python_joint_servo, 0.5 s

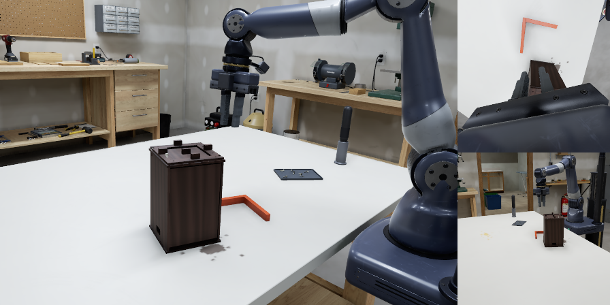R joints -23 26 71 5 81 105, 486 201 246, -1 9 -100, -99 -12 0, 24. Torso joints 405. Base. Camera -118 867 436, 64 -71 -29, -73 -68 6
arm.servo_j([-0.397, 0.455, 1.240, 0.093, 1.418, 1.840])
arm.gripper.move(0.024)
torso.move(0.405)
base.move(0.000, 0.000, 0.000)

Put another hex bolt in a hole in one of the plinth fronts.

arm.servo_j([-0.039, 0.425, 1.451, 0.383, 1.251, 1.537])
